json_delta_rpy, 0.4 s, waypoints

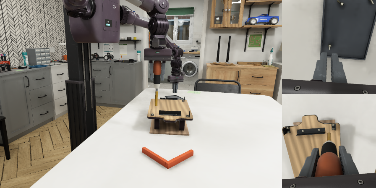R 500 -234 250, 0 -1 -100, -95 -31 0, 34. L 421 414 41, 0 -1 -100, -73 -69 0, 7. Base. Camera 778 -1045 395, -39 89 -25, 92 40 1

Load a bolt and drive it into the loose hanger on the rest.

{"right": {"position": {"x": -0.1, "y": 0.0, "z": 0.9}, "grip": 0.00}, "left": {"position": {"x": 1.8, "y": -2.0, "z": -26.4}, "rotation": {"roll": 0.0, "pitch": 0.0, "yaw": -0.5}, "grip": 0.08}, "base": {"forward": 0.0, "left": 0.1, "turn_left": 0.0}}
